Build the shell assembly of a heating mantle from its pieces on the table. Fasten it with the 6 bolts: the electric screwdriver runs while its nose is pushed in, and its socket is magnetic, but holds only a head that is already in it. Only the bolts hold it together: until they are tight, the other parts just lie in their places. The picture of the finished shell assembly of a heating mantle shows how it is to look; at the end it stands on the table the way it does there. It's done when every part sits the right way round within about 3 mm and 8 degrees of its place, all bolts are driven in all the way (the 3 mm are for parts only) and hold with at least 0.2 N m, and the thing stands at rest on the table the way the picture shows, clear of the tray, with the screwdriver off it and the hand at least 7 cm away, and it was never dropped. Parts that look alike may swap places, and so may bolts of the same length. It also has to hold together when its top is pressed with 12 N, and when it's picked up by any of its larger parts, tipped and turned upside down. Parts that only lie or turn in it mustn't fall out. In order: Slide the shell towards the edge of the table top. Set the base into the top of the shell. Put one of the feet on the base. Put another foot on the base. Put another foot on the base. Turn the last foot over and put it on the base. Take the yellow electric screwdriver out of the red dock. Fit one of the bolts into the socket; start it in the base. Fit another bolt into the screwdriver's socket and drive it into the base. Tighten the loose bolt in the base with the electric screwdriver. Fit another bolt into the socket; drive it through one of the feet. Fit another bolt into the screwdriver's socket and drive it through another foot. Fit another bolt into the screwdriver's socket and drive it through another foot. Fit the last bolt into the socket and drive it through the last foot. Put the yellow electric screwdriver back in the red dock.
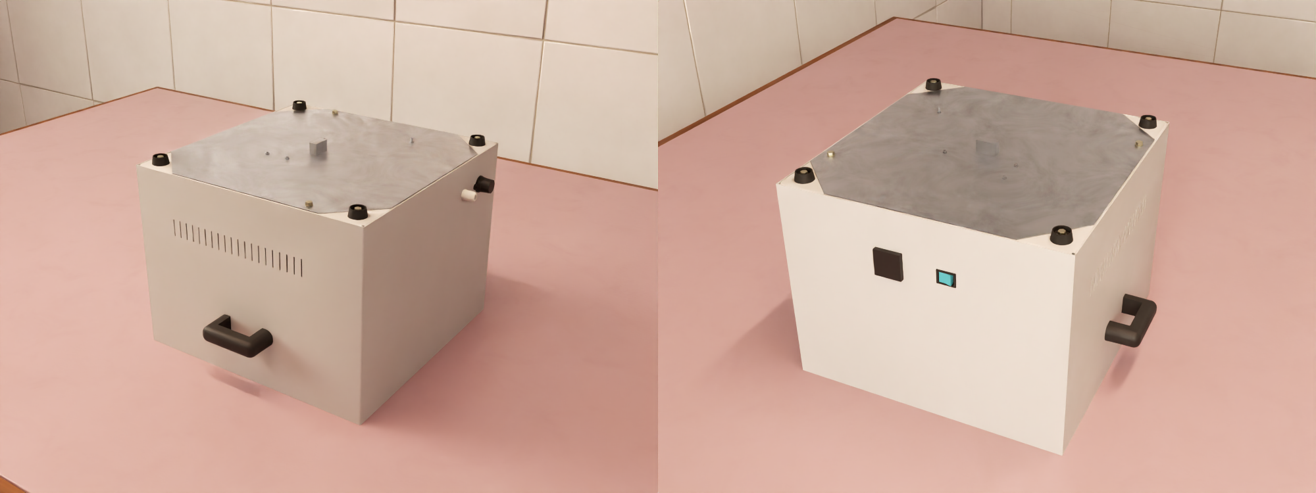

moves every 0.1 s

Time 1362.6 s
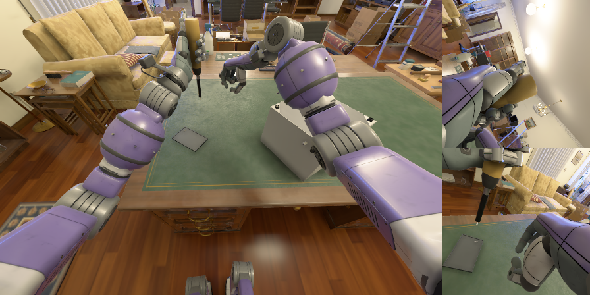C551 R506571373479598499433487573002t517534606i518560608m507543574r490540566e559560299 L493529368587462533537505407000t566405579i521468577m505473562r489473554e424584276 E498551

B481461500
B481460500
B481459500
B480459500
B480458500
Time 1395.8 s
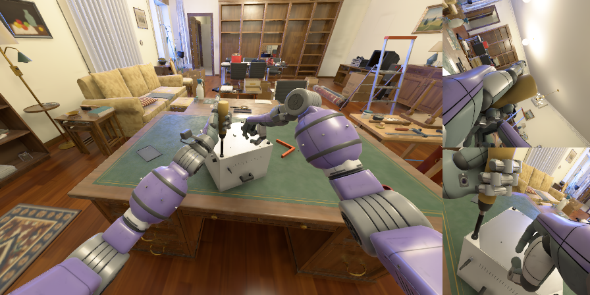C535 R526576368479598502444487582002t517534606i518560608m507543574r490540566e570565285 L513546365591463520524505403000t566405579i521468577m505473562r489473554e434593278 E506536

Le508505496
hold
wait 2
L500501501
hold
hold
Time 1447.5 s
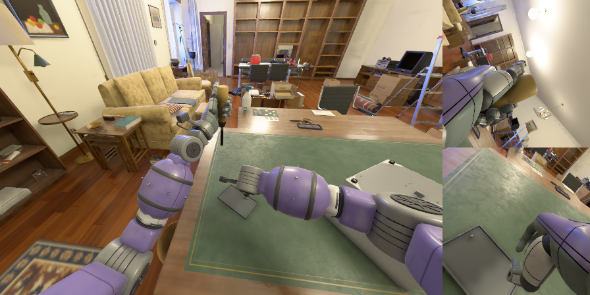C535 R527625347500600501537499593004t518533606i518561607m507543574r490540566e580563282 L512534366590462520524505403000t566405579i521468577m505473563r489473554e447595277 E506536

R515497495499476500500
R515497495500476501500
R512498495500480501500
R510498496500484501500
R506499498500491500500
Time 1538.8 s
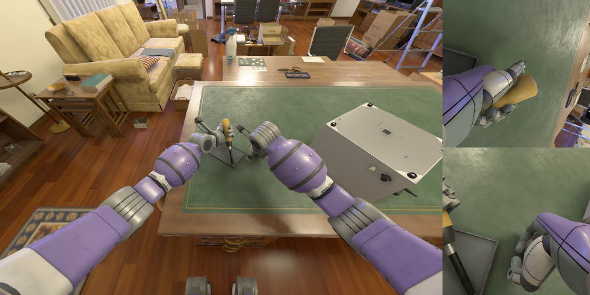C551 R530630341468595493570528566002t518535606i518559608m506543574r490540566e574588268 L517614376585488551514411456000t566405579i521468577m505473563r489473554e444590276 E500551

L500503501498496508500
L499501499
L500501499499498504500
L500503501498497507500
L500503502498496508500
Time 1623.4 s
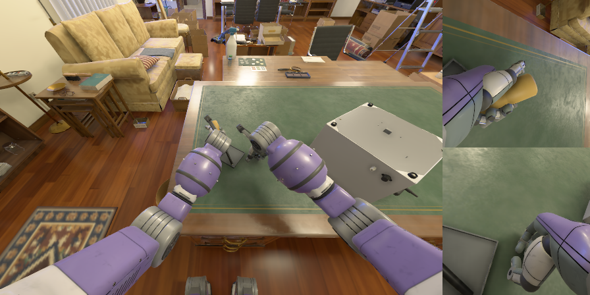C551 R530630341468595493570528566002t518535606i518559608m506543574r490540566e574588267 L503618376550521584561423483000t566405579i521468576m505472562r489473553e461595266 E500551

L501499500502503495500e486501501
L499498500503503493500e481501501
L499499499502502496500
L501498498502502497500
L502497499503503495500
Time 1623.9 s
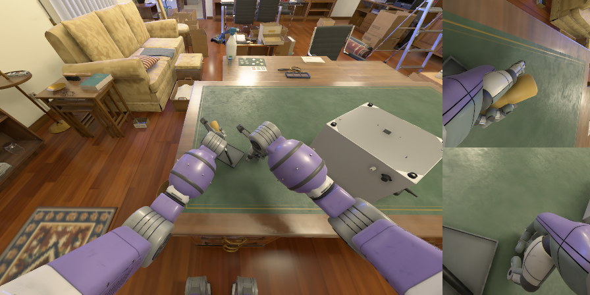C551 R530630341468595493570528566002t518535606i518559608m506543574r490540566e574588267 L503617376556513582553418477000t566405579i521468576m505472562r489473553e456596266 E500551

L500498501503503494500
L500499500502502496500
L501500499501502497500
L501499500502503495500
L501498500503504494500
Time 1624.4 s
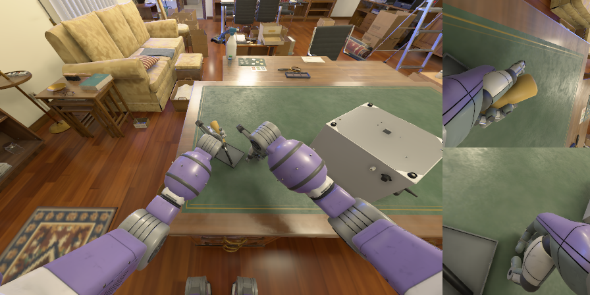C551 R530630341468595493570528566002t518535606i518559608m506543574r490540566e574588267 L504616376561504579544415471000t566405579i521468576m505472562r489473553e454597265 E500551

L499498499502502496500
L500499498
hold
L502500500500501500500
L501500500
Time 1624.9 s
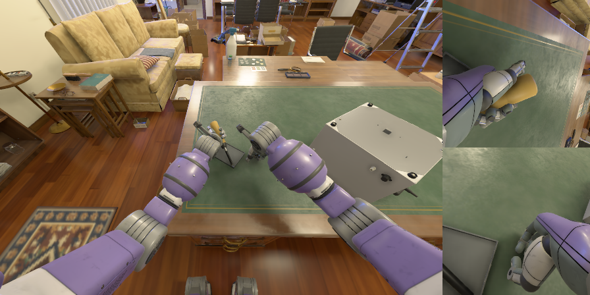C551 R530630341468595493570528566002t518535606i518559608m506543574r490540566e574588267 L504616376562502578541414470000t566405579i521468576m505472562r489473553e452597264 E500551

hold
hold
hold
hold
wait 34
L499499501
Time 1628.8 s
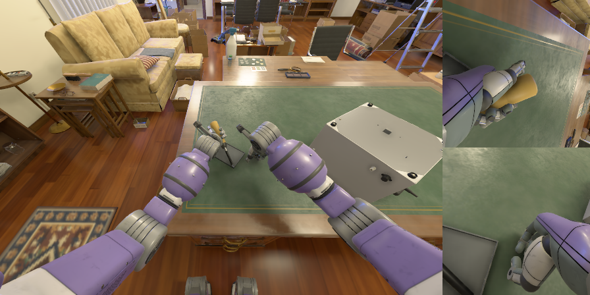C551 R530630341468595493570528566002t518535606i518559608m506543574r490540566e574588267 L504616376562502578541414470000t566405579i521468576m505472562r489473553e452597265 E500551

L498498503
L498497504
L498497504
L497496505
L496494507
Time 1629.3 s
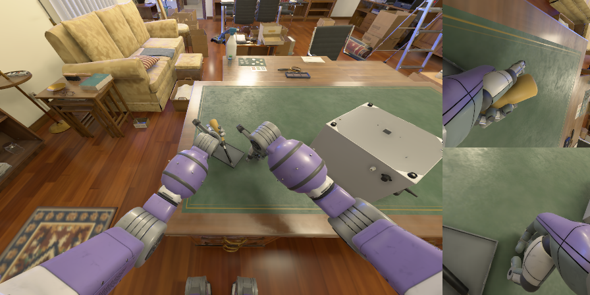C551 R530630341468595493570528566002t518535606i518559608m506543574r490540566e574588267 L503614378562501578541414469000t566405579i521468576m505472562r489473553e452596266 E500551

L495491508
L496492507
L498495504
hold
hold
hold
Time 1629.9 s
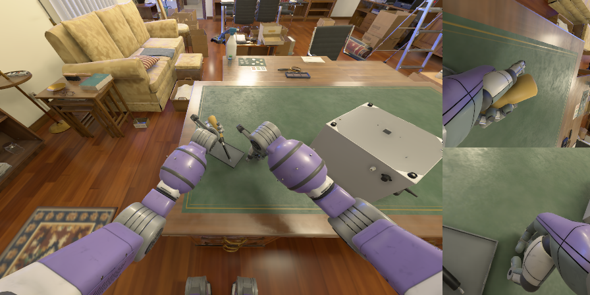C551 R530630341468595493570528566002t518535606i518559608m506543574r490540566e574588267 L502612380562501578541414469000t566405579i521468576m505472562r489473553e451595268 E500551

hold
hold
hold
hold
hold
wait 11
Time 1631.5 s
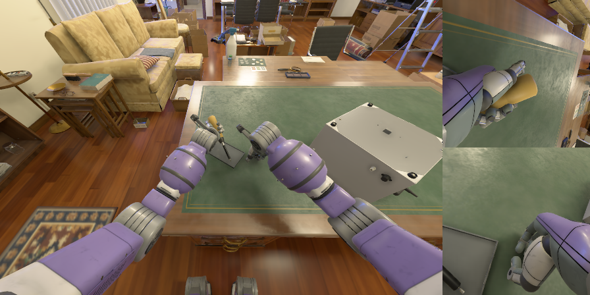C551 R530630341468595493570528566002t518535606i518559608m506543574r490540566e574588267 L502612380562501578541414469000t566405579i521468576m505472562r489473553e451595268 E500551

hold
hold
hold
hold
hold
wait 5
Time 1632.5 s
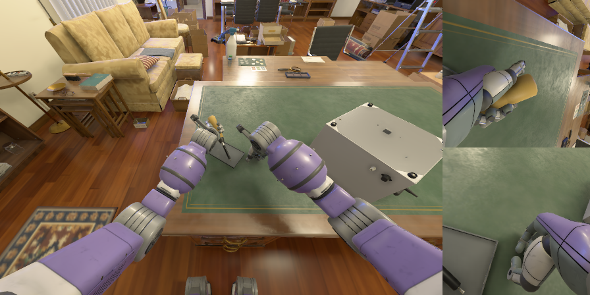C551 R530630341468595493570528566002t518535606i518559608m506543574r490540566e574588267 L502612380562501578541414469000t566405579i521468576m505472562r489473553e451595268 E500551

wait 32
R501499500 L500499500
R504491500501496500500 L499490500502500501500
R508482500503491500500 L499480500504501502500
R510474502504486500500e522488501 L499470499507502503500
R510470504505483499500 L499464500509503503500
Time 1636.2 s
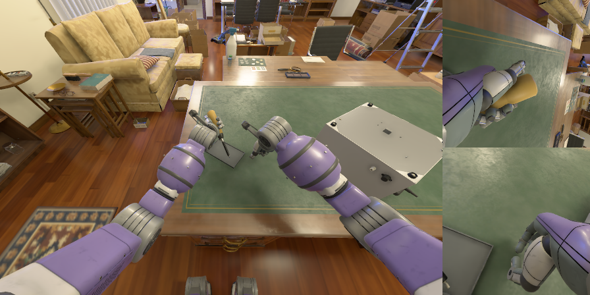C551 R534622341469595493559525577002t518535606i518559608m506543574r490540566e580586267 L501603380564497577542418462000t566405579i521468576m505472562r489473553e450595268 E500551

R507468507506482499500 L498460499511503504500
R502471510506482500500 L498459499512503504500e489498502
R499471513505481500500 L498458498513504504500
R498472515505482500500 L498458499513504504500
R497473516506482500500 L498460500512504504500e487495505
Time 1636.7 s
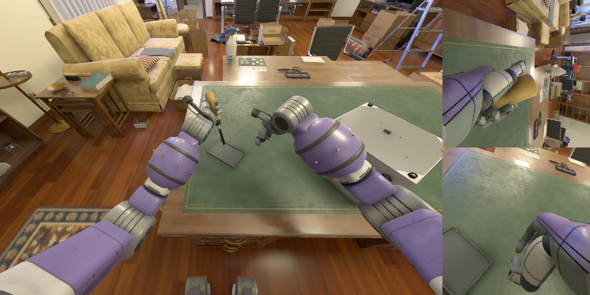C551 R534607347473596493531516594002t518535606i518559608m506543574r490540566e587578271 L501581379569485571544432442000t566405579i521468576m505472562r489473553e445594269 E500551

R496474516506482500500 L498459499513504504500
R495473516506482500500 L498459499513504504500
R495474515505482500500 L498460498513504504500e487493508
R495473516506482500500 L498460497514504504500
R494474517506482500500 L497463496514504504500
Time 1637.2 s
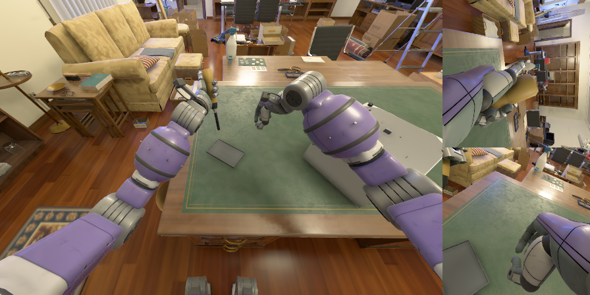C551 R532593356475597495498505600002t518535606i518559608m506543574r490540566e588571277 L500560378575473560544452424000t566405579i521468576m505472562r489473553e439591273 E500551

R491474517506482500500 L496465496514504504500e493496503
R489476516506482499500 L498467495514504505500
R486477516506482500500 L499469493515505505500
R484478516506482500500 L498471492515505505500
R481480516506482500500 L496473493514504504500
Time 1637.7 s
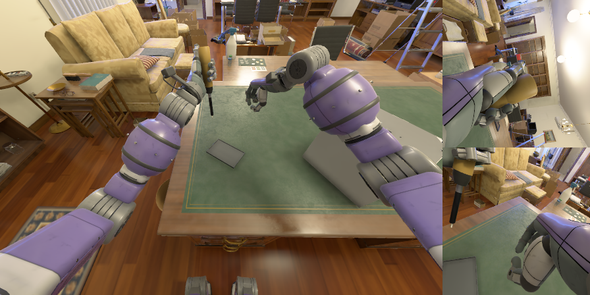C551 R525580365477597497466495594002t518535606i518559608m506543574r490540566e584564285 L499543374582466546540478411000t566405579i521468576m505472562r489473553e434588275 E500551

R478481516506482499500 L496473492514504504500
R475482516506482499500 L497474492514504504500
R475484515505483500500 L498477492513504505500
R477486513505485500500 L498479493512504504500
R483489510504488500500 L498484495509503503500
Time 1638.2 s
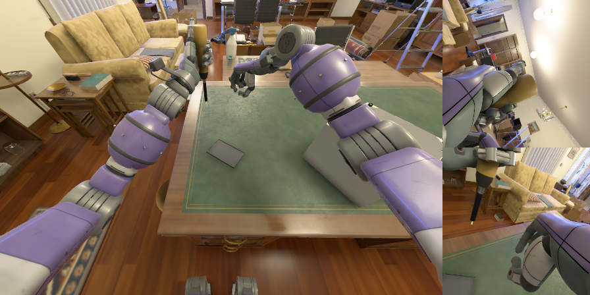C551 R513572372479598499439487578002t518535606i518559608m506543574r490540566e573557294 L498531369587462531534502406000t566405579i521468576m505472562r489473553e427584277 E500551

R490493506503493500500 L500491497505502502500
L500496499
hold
hold
hold
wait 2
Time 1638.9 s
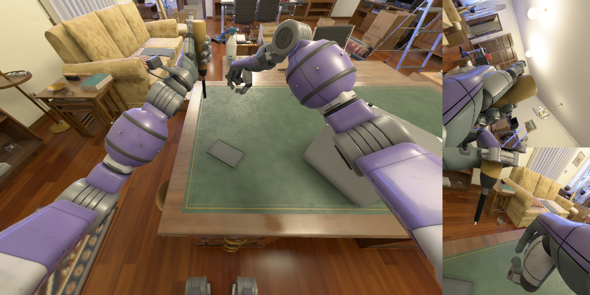C551 R511571374479598500436486576002t518535606i518559608m506543574r490540566e570555296 L497530369588462529533505406000t566405579i521468576m505472562r489473553e426583278 E500551

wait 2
B500499500
L500499500 B499497500
B499495500
L502499498501500501500 B499493500
B498491500
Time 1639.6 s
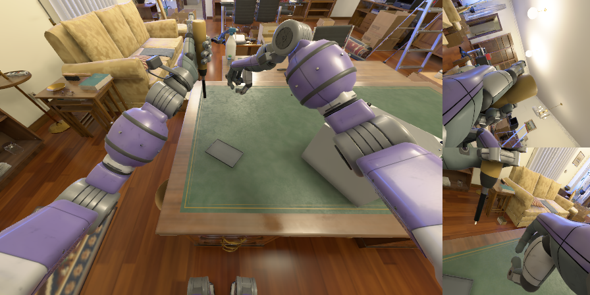C551 R511571374479598500436486576002t518535606i518559608m506543574r490540566e570555296 L498530369588462529533506406000t566405579i521468576m505472562r489473553e426583278 E500551

R500500500 B497489500
B497488500
B497486500
B497484500
B496482500
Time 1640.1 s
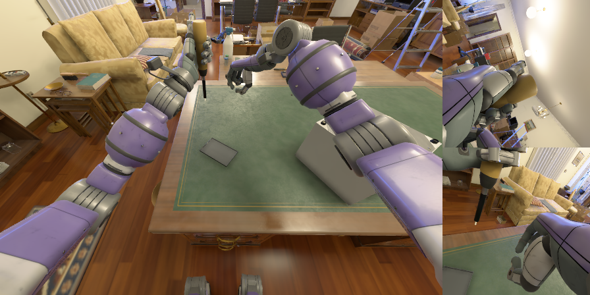C551 R511571373479598500436486576002t518535606i518559608m506543574r490540566e570555296 L498530369588462529533506406000t566405579i521468576m505472562r489473553e426583278 E500551

B496480500
B495478500
B495476500
B495475500
B495473500
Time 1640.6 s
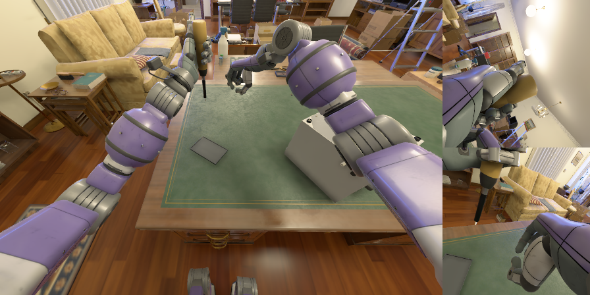C551 R511571374479598500436486576002t518535606i518559608m506543574r490540566e570555296 L498530369588462529533506406000t566405579i521468576m505472562r489473553e426583278 E500551

B494472500
B493470500
B493469500
B493467500
B493466500
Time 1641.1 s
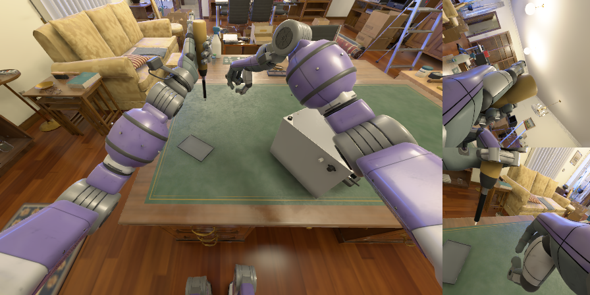C551 R511571374479598500436486576002t518535606i518559608m506543574r490540566e570555296 L498530369588462529533506406000t566405579i521468576m505472562r489473553e426583278 E500551

B493465500
B492464500
B492463500
B492463500
B492461500
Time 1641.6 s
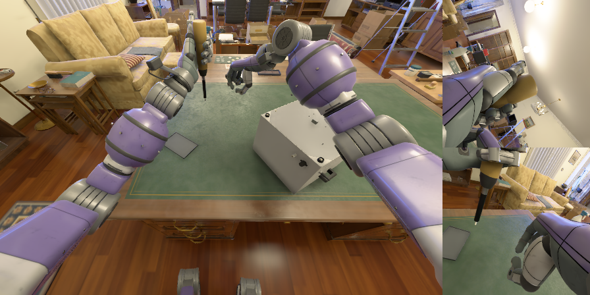C551 R511571374479598500436486576002t518535606i518559608m506543574r490540566e570555296 L498530369588462529533506406000t566405579i521468576m505472562r489473553e426583278 E500551

B492461500
B492460500
B491460500
B491459500
B491459500
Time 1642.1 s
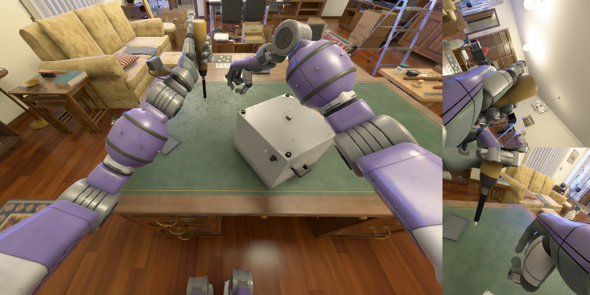C551 R511571374479598500436486576002t518535606i518559608m506543574r490540566e570555296 L498530369588462529533506406000t566405579i521468576m505472562r489473553e426583278 E500551

B491458500
B491458500
B491457500
B491458500
B491458500
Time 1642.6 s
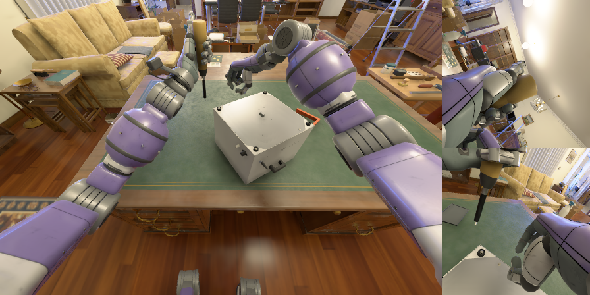C551 R511571374479598500436486576002t518535606i518559608m506543574r490540566e570555296 L498530369588462529533506406000t566405579i521468576m505472562r489473553e426583278 E500551

B491458500
B492459500
B492459500
B491460500
B491460500
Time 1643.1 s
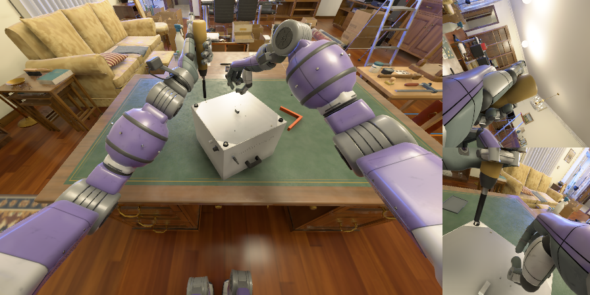C551 R511571373478598500436486576002t518535606i518559608m506543574r490540566e570555296 L498530369588462529533506406000t566405579i521468576m505472562r489473553e426583278 E500551

B491460500
B492462500
B492463500
B493463500
B493465500
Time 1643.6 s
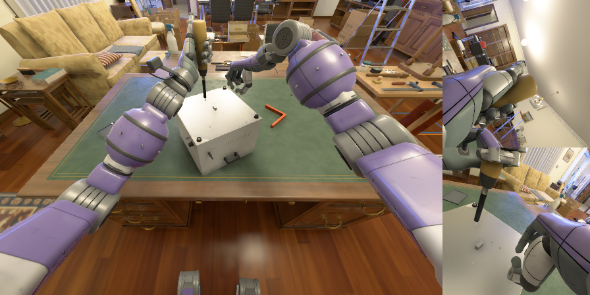C551 R511571374479598500436486576002t518535606i518559608m506543574r490540566e570555296 L498530369588462529533506406000t566405579i521468576m505472562r489473553e426583278 E500551

B493466500
B492466500
B493468500
B493469500
B494470500
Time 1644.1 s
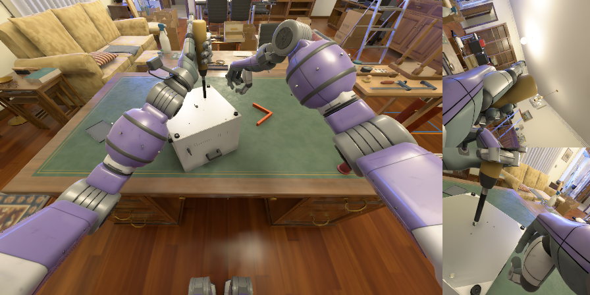C551 R511571374479598500436486576002t518535606i518559608m506543574r490540566e570555296 L498530369588462529533506406000t566405579i521468576m505472562r489473553e426583278 E500551

B494472500
B495474500
B495475500
B495477500
B495479500
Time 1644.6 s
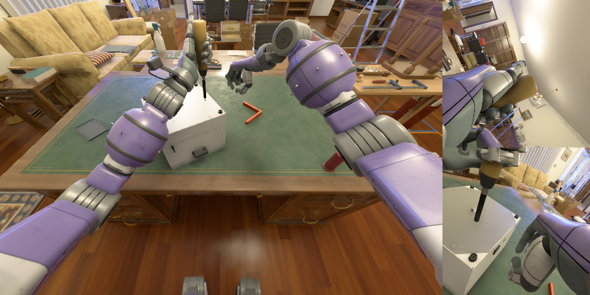C551 R511571373478598500436486576002t518535606i518559608m506543574r490540566e570555296 L498530369588462529533506406000t566405579i521468576m505472562r489473553e426583278 E500551

B496480500
B496482500
B497484500
B497486500
B497488500
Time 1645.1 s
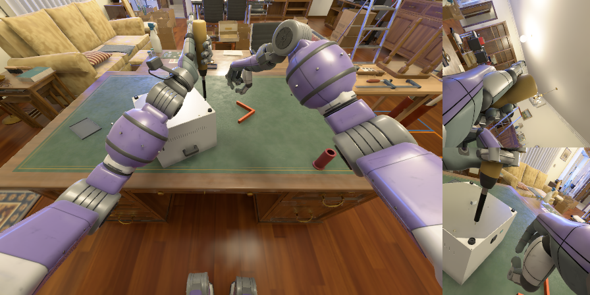C551 R511571374479598500436486576002t518535606i518559608m506543574r490540566e570555296 L498530369588462529533506406000t566405579i521468576m505472562r489473553e426583278 E500551

B498490500
B498492500
B499494500
B499495500
hold
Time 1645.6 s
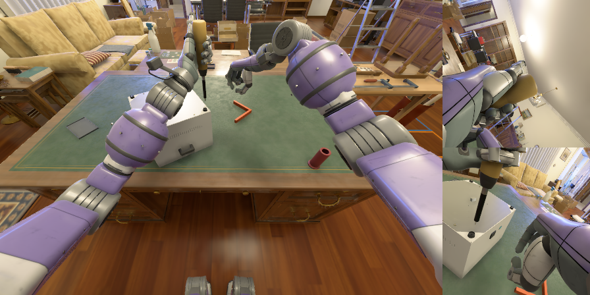C551 R511571374479598500436486576002t518535606i518559608m506543574r490540566e570555296 L498530369588462529533506406000t566405579i521468576m505472562r489473553e426583278 E500551

hold
hold
hold
hold
hold
